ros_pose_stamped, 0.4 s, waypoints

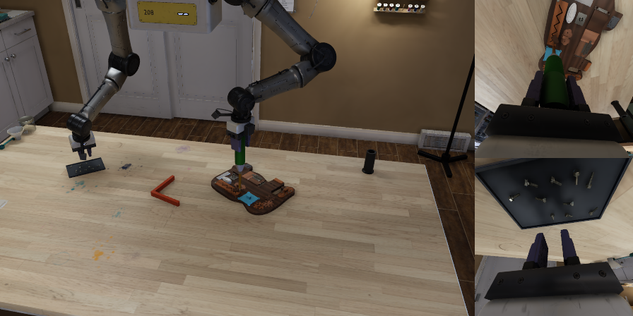R 113 -418 810, -27 -21 -94, 64 -77 -1, 26. L 216 281 993, 0 -1 -100, -88 47 -1, 37. Base. Camera 1520 552 1780, -83 -18 -53, -21 98 0
right_pose: {position: {x: 0.1129, y: -0.4184, z: 0.8099}, orientation: {x: 0.926, y: 0.335, z: -0.165, w: 0.055}}
right_gripper: {position: 0.0259}
left_pose: {position: {x: 0.2159, y: 0.2807, z: 0.9929}, orientation: {x: 0.515, y: -0.857, z: 0.006, w: 0.003}}
left_gripper: {position: 0.0368}
base: {forward: 0.0000, left: 0.0000, turn_left: 0.000}

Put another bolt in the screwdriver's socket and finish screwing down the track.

right_pose: {position: {x: 0.1156, y: -0.4181, z: 0.7894}, orientation: {x: 0.940, y: 0.293, z: -0.167, w: 0.049}}
right_gripper: {position: 0.0089}
left_pose: {position: {x: 0.2130, y: 0.2822, z: 0.9854}, orientation: {x: 0.515, y: -0.857, z: 0.006, w: 0.003}}
left_gripper: {position: 0.0000}
